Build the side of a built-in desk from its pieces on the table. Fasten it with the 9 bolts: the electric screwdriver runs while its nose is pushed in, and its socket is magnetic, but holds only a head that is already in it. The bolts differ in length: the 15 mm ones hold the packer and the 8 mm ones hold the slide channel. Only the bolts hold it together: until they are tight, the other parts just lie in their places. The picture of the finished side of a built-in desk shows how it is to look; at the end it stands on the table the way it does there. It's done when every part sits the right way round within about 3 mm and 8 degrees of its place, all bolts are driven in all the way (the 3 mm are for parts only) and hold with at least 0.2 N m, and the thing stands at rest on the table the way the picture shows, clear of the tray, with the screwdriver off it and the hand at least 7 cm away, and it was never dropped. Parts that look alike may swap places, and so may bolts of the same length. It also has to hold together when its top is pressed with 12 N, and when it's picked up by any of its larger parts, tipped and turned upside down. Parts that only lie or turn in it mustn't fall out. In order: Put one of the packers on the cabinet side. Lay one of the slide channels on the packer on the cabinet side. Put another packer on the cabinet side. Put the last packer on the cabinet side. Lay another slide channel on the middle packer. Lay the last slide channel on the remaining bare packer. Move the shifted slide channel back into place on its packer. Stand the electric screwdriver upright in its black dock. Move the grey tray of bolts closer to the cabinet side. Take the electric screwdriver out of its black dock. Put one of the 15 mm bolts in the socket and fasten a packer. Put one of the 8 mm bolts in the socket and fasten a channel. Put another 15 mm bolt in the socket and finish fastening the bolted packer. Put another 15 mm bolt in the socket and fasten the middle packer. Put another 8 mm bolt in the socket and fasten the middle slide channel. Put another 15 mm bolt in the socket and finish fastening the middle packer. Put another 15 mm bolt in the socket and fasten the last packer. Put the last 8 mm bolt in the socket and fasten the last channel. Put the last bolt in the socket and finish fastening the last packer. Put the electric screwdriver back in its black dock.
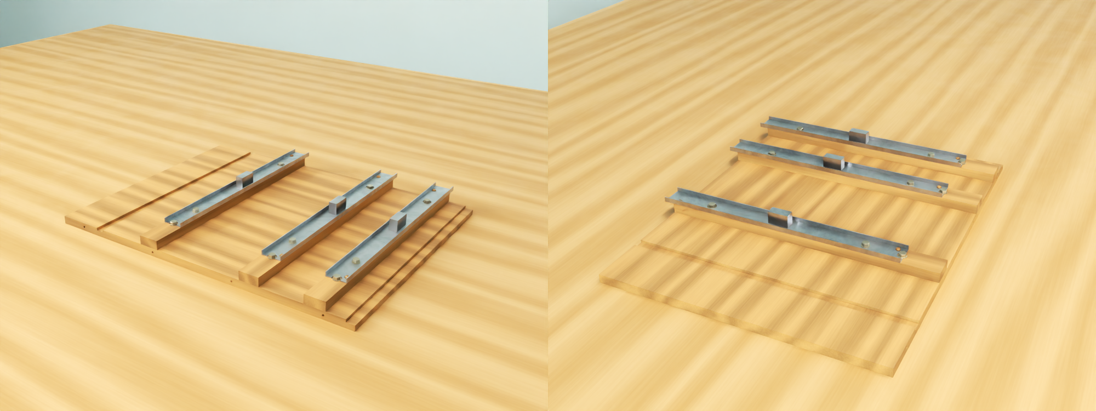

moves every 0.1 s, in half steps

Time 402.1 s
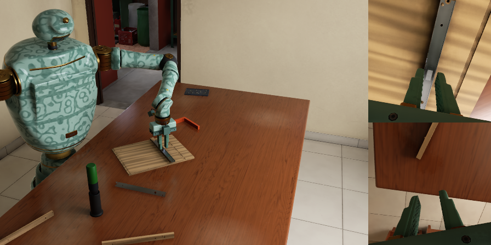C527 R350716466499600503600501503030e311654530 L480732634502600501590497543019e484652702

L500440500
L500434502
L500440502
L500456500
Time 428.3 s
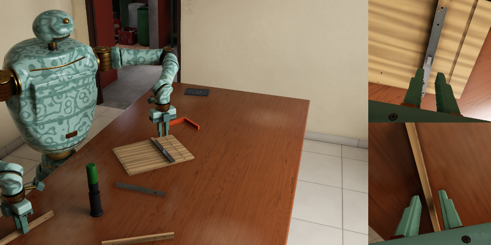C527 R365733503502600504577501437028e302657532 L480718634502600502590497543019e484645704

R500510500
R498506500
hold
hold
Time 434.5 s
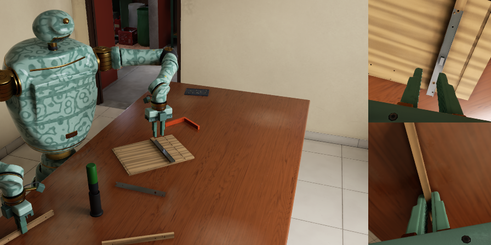C527 R365734503502600504577501437008e302657532 L473716630498600497588504547024e484645703

R502446504500504500500 L458484475492494510500
R506426508502506498500 L454482473490492512504
R520420528508516494500 L450480471490492512500e500492490
R539426553514528490500 L450482471490492512503
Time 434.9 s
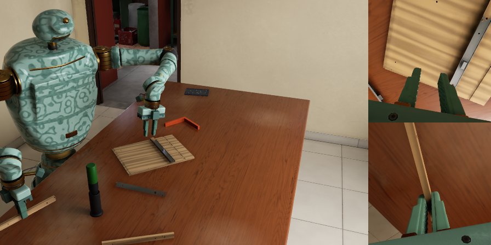C527 R367721505505600506573501432008e300652532 L465712625491599491585513551028e484644701

R555446571518538488500 L450482471490492512500
R563470583524546486500 L450484473490492514500
R569482589528550484500 L450480471490492514500
R567486593530550486500 L450480469490492514505
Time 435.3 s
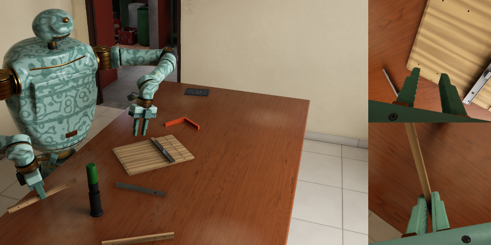C527 R379713522518597518549507413008e301651532 L454709618482597483580524554031e484644698

R567486593532548488500 L450480469490492512500
R569486593536548491500 L450480471490492512503
R571486593536548493500 L452480471490492514500
R569484591538546495500e530506494 L450480471490492514500
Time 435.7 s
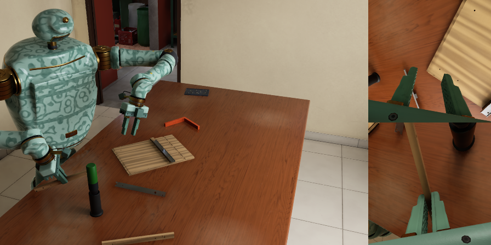C527 R394710544534588533513530406008e306652531 L441704610474593474573537557039e485644694

R569484591540544495500 L450480471490492514500
R569484591540544497500 L454480473492492514504
R569484591542542499500 L456480475492494514500
R567484591544540501500 L460482477492494512500
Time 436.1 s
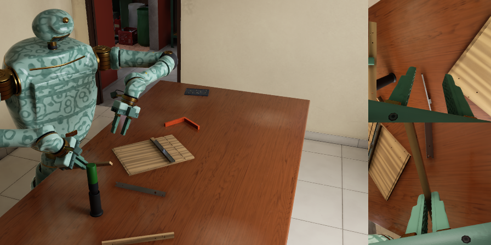C527 R409707563547576544485557419008e314655530 L431700605466588467566547559043e484645689

R567482589546538503500 L464486479494496510500
R565484587546536503500e548518501 L468488484494496508503
R557484577542532503500 L474488486494496508500e500496488
R547486565536526505500 L478490488496496508500
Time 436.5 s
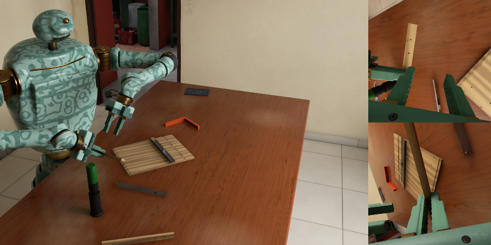C527 R421704580557562553466577446008e324659530 L425697601462585462561553559046e484646686

R537488553528518504500 L482492492498498506500
R527492538520512502500 L486494494498498504500
R516496522512508500500 L492496496
R506498508506504500500
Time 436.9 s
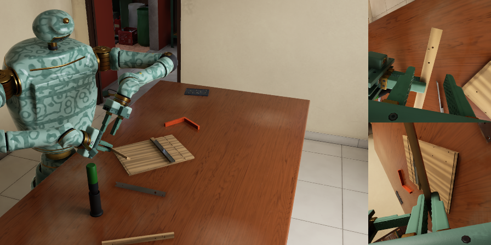C527 R426703587561556556461583459008e329661531 L422696599461583461559555559046e484645684

L498498500
hold
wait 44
L496504498
L492514492
